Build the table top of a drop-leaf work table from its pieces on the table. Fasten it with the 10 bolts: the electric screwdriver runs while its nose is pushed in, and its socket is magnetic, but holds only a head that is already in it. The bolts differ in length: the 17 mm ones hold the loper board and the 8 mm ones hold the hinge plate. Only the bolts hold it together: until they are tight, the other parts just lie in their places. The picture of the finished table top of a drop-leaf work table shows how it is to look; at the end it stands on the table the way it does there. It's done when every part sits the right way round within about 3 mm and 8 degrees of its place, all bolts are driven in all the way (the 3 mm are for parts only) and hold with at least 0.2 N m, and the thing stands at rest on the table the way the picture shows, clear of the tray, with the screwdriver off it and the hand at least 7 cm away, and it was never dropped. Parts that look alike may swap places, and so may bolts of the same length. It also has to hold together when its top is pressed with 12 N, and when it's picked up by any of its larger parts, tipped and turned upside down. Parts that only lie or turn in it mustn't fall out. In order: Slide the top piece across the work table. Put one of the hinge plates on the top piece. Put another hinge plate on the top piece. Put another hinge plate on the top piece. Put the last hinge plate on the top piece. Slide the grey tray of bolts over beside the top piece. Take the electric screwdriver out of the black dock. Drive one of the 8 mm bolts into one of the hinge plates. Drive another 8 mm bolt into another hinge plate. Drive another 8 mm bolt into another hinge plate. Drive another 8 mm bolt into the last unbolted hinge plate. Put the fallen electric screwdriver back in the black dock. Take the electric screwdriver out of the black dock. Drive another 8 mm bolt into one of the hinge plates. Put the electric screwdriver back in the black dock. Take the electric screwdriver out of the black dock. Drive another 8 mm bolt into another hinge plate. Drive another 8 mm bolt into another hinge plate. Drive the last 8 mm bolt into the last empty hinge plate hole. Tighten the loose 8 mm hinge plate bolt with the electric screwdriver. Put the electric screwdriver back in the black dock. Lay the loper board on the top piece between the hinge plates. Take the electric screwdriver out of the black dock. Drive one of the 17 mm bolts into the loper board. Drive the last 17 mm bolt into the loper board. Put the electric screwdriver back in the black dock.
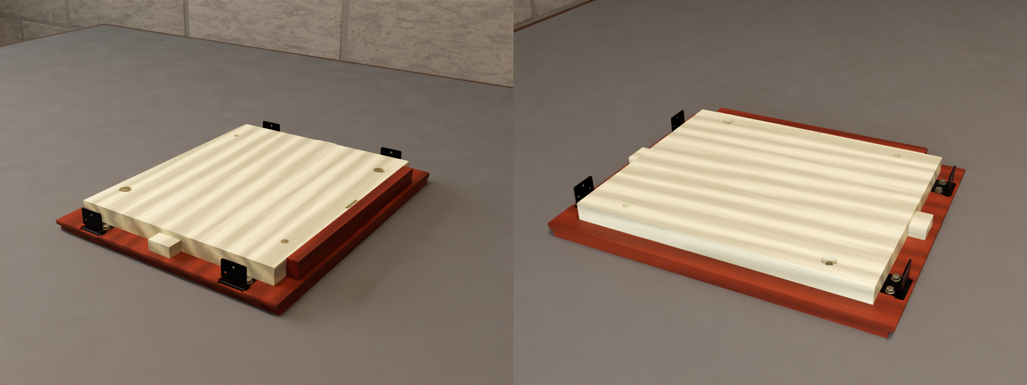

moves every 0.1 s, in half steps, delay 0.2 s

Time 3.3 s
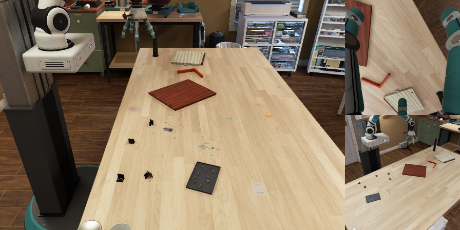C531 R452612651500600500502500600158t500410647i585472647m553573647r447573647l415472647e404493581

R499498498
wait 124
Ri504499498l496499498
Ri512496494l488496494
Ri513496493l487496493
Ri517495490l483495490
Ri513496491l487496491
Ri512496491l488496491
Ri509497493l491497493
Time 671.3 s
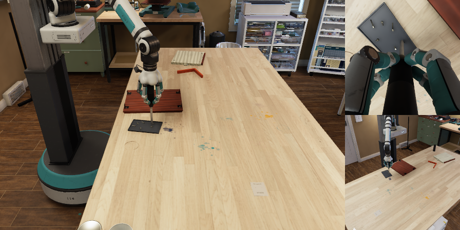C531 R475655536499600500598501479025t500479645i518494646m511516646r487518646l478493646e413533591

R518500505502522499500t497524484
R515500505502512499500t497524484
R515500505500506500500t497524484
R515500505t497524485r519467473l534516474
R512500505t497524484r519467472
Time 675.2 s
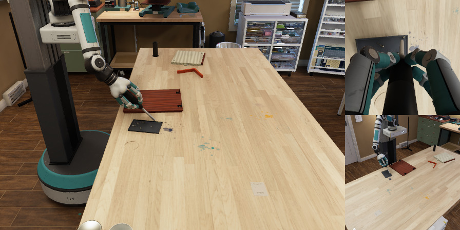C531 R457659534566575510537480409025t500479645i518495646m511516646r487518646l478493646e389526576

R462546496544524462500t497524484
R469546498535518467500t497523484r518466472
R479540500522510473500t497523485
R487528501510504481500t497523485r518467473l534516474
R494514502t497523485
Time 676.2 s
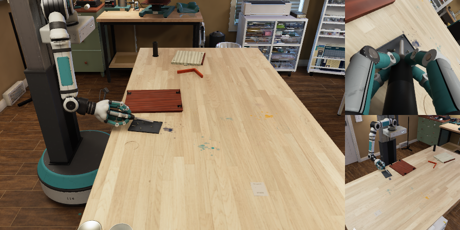C531 R446674532593534514509515402025t500480645i518495646m510516646r487518646l478493646e377559560

Rt497523485
Rt497523485l534517474
Rt497523485
Rt497523485
Rt497523485
Rt497523485
Rt497523485
Rt497523485
Rt497523485
Rt497523485
Rt497523485
Rt497523485
Rt497523485
Rt497523485
Rt497523485
R502498506t497523485
R509502508t497523485
R512506508t497523485
R512506508t497523485
R512502508t497523485
R511500509t497523485r519466472l535517473
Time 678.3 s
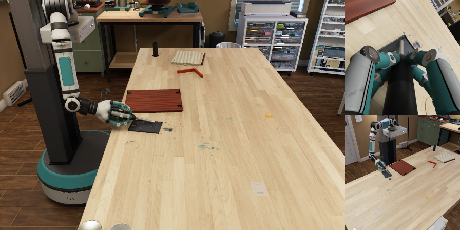C531 R447675533593534514509515402025t500480645i518495646m510516646r487518646l478493646e378560561

R511498506t497523485
R510498505t497523485r518467473
R508498503t497523485
R507496502t497523485
R508496501t497523485
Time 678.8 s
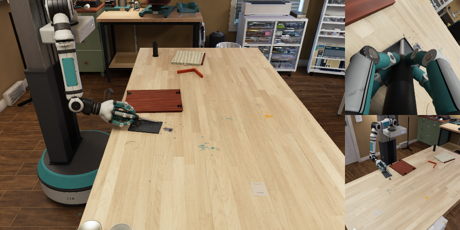C531 R451676534593533513509515402025t500480645i518495646m511516646r487518646l478493646e380560561

R508498501t497523485l534517473
R507498502t497523485
R507498502t497523485l535517472
R507498502t497523485l535517473
R504496502t497523485
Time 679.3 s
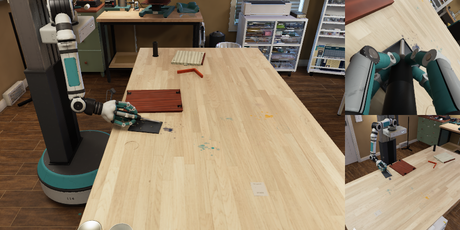C531 R453676534593533513509515401025t500480645i518495646m510516646r487518646l478494646e382561562

R504496502517506504500t497523485
R504498502541514507500t497523485l534517474
R504498502555518508500t497523485
R504500502560520508500t497523485
R504500502560522508500t497523485l535517473
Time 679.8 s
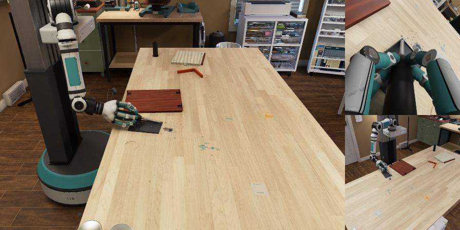C531 R454676534593534513503529404025t500480645i518495646m510516646r487518646l478494646e382560562

R503498503560522508500t497523485
R503498503560520508500t497523485
R501498502559520510500t497523485
R501498502559520510500t497523485
R503498503559520510500t497523485r518466472
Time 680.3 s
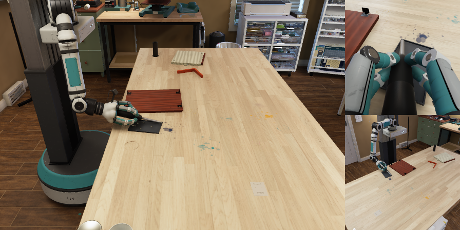C531 R454676533593533513484571431025t500480645i518495646m511516646r487518646l478494646e382561562

R501500504559520510500t497523486r518466473
R501500504559522510500t497523486
R503500503560522508500t497523486
R503498503560520508500t497523485r518466472
R503498503558520508500t497523486
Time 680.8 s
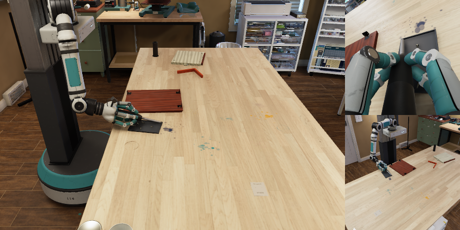C531 R454676533593534512468594489025t500480645i518495646m511516646r487518646l478494646e382561562

R503498503558520508500t497523485l535517472
R503498503559520510500t497523485l534516473
R503500503559520510500t497523485
R503500503560520508500t497523485
R503500503560522508500t497523486m478475475
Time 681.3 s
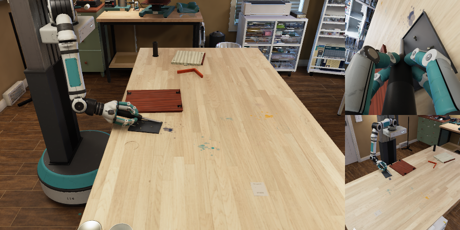C531 R454676533593533512465582546025t500480645i518495646m511516646r487518646l478493646e382561562

R504498505559522510500t497523485r519466471l535517473
R504498505559520510500t497523485r518466472
R504498505541514507500t497523485
R503498503517504504500t497523486
R503498503504500502500t497523486l534516474
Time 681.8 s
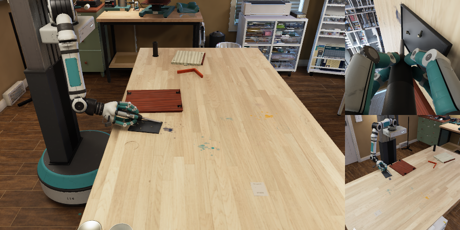C531 R454677533593534512474541588025t500479645i518494646m511516646r487518646l478493646e383561562

Rt497523486
Rt497523485
Rt497523485l535517473
R503496503t497523485
R497490500t497523486l534516474
R495482497496496501500t497523485l535516473
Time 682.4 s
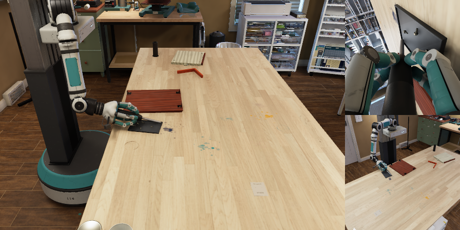C531 R454677533593534512476534591025t500479645i518495646m510516646r487518646l478493646e383561562

R496474495484492506500t497523486l535517473
R499468496472488514500t497523486
R504460499459482520500t497523486
R510456502452476524500t497523486r518467473
R514456504449472526500t497523486
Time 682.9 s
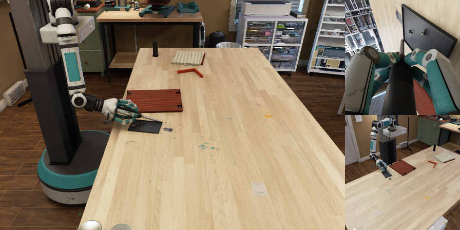C531 R454673533592538512472540587025t500480645i518495646m510516646r487518646l478493646e383554563

R517458504449468526500t497523485l535517472
R520458504450464528500t497523485r518466472
R522460504453462528500t497523485
R525462505456458528500t497523486r518467473
R527464506458456528500t497523486l535517473
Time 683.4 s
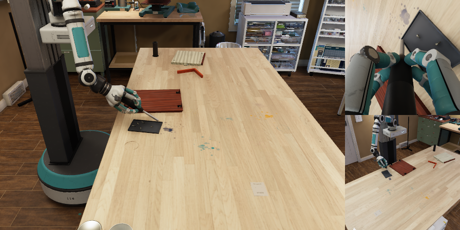C531 R457663533575566510438563546025t500480645i518495646m510516646r487518646l478494646e388533572

R529466506461454529500t497523486
R529470506464452529500t497523485
R531472508467452529500t497523485
R532474509472450529500t497523485
R532476509475448530500t497523485
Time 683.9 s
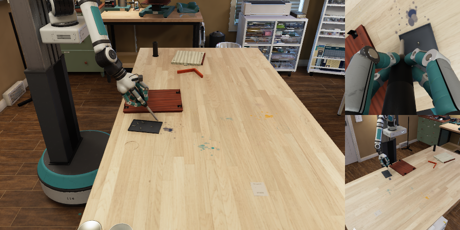C531 R464655534550586507414551490025t500480645i518495646m510516646r487518646l478494646e396522583

R531480508477446531500t497523485
R533484508479444531500t497523485
R533486508484444530500t497523485
R531490508488450529500t497523485
R525492507491458524500t497523485l535517472
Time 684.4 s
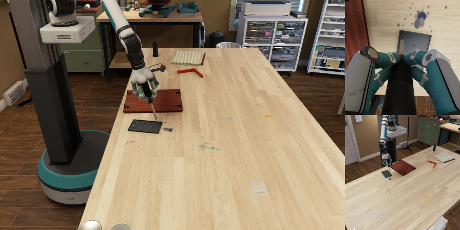C531 R473650535521598504423519439025t500480645i517495646m510516646r487518646l478494646e406523590

R517494507496468517500t497523485
R508496503499480511500t497523485r518466472
R504496502t497523486
R500496503498498501500t497523486
Rt497523486
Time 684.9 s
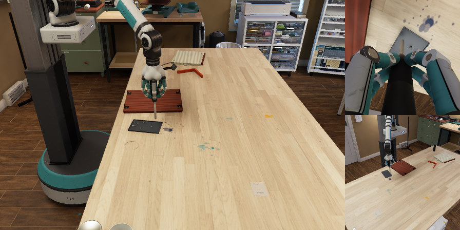C531 R479649536501600501447501415025t500480645i517495646m510516646r487518646l478494646e413531592

Rt497523486
R498496501t497523486
Rt497523486
Rt497523486
Rt497523486i471507480
Rt497523486m479475476
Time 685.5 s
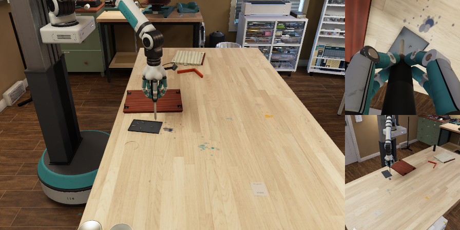C531 R479649536500600501448501415025t500480645i518495646m510516646r487518646l478494646e414532592

Rt497523486
Rt497523485
Rt497523485
Rt497523485
Rt497523485
Rt497523486
Rt497523486
Rt497523485
Rt497523485
Rt497523486
Rt497523486
Rt497523486
Rt497523486
Rt497523486
Rt497523486
R498492504500498500500t497523486
R505478512500494500500t497523486
R514464522500484500500t497523486
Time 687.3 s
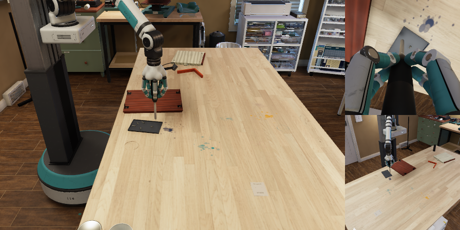C531 R479649536500600501448501415025t500480645i517495646m510516646r487518646l478494646e414532592

R526462536499464498500t497523486
R532466546499446498500t497523486
R532478549500438500500t497523486
R529486546500434500500t497523486
R527492543500432500500t497523486
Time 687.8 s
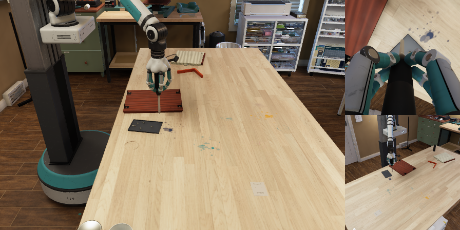C531 R484643543500600500471500404025t500480645i517495646m510516646r487518646l478494646e415527597

R527494543500434500500t497523486
R528496542500434500500t497523486
R528496542500434500500t497523486
R526496541498434501500t497523486
R527496543498432501500t497523486
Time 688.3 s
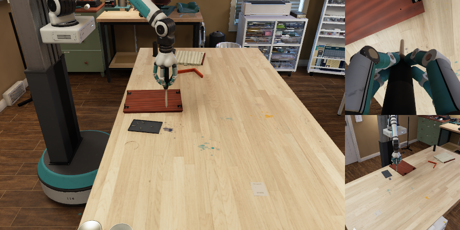C531 R493641555500600500533500406025t500480645i517495646m510516646r487518646l478494646e419527603

R528494542500432500500t497523486
R528494542500434500500t497523486
R528496542500434500500t497523486
R528500542500434500500t497523486
R528502542500438500500t497523486
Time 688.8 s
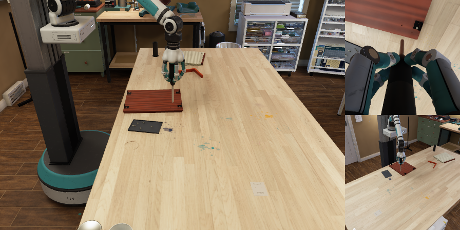C531 R500641565499600499579500439025t500480645i517495646m510516646r487518646l478494646e422528608

R526504541500448500500t497523486
R520512533500468500500t497523486
R514520522500488500500t497523486
R505520512t497523486
R500510503500500500500t497523486
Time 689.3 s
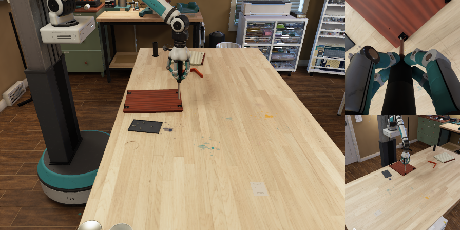C531 R508643576499600499599501490025t500480645i517495646m510516646r487518646l478494646e427531613

R497502500t497523486
Rt497523486
Rt497523486
Rt497523486
Rt497523486
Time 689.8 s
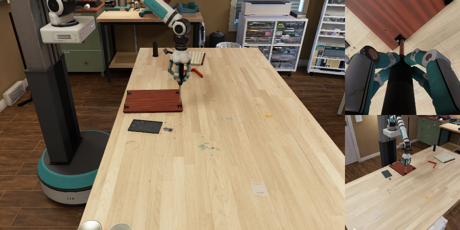C531 R509647578499600499600501492025t500480645i517495646m510516646r487518646l478494646e428534613

Rt497523486
Rt497523486
Rt497523486m479475477
Rt497523486
Rt497523486
Rt497523486
Rt497523486
Rt497523486
Rt497523486
Rt497523486
Rt497523486
Rt497523486
Rt497523486
Rt497523486
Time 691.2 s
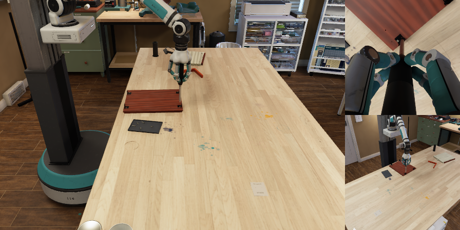C531 R509647578499600499600501492025t500480645i517495646m510516646r487518646l478494646e428534613

Rt497523486
Rt497523486
Rt497523486
R496500501t497523485l536516471
R494504500499500498500t497523485
R494506500t497523485r519466471
R496506501t497523486l535516472
R497506503t497523486
R498506501t497523485l536517471
